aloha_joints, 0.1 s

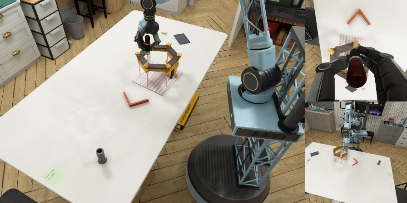R joints 54 26 38 102 -19 55 8, 648 -262 335, 5 -1 -100, 96 -28 5, 13, tips 0 -23 174, 30 12 175, 0 14 177, -30 95 176. Torso joints 506. Base. Camera 464 934 1154, 9 -67 -73, -99 -13 0
[0.943, 0.452, 0.669, 1.789, -0.324, 0.961, 0.137, 0.09, 0.000, -0.023, 0.174, 0.030, 0.012, 0.175, 0.000, 0.014, 0.177, -0.030, 0.095, 0.176, 0.506, 0.000, 0.000, 0.000]

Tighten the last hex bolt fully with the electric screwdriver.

[0.940, 0.455, 0.667, 1.791, -0.327, 0.958, 0.139, 0.00, 0.000, -0.004, 0.167, 0.030, -0.003, 0.168, 0.000, -0.004, 0.169, -0.030, 0.095, 0.176, 0.506, 0.000, 0.000, 0.000]
